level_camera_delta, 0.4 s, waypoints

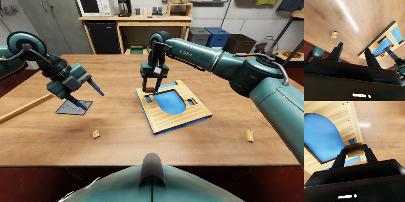R -7 331 427, -18 98 -5, -95 -18 -25, 52. L -220 287 304, 36 93 7, 67 -32 67, 66. Base. Head 0 44. Camera 431, 0 69 72, 100 0 0

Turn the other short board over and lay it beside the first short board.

R499540507506490481497 L459528487494504537500 B500500500
